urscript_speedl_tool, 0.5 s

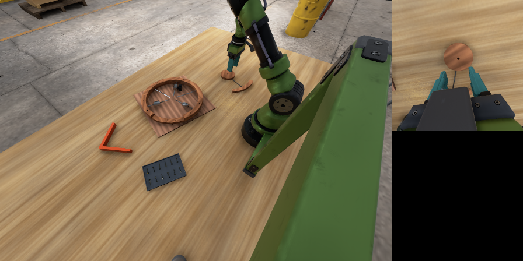R 205 460 736, 0 100 0, 60 0 80, 52. Camera 534, 0 83 55, 100 0 0

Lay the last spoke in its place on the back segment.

speedl(in_tool([-0.055, -0.024, -0.033, -0.01, -0.01, -0.67]), a=5)
rq_move(135)
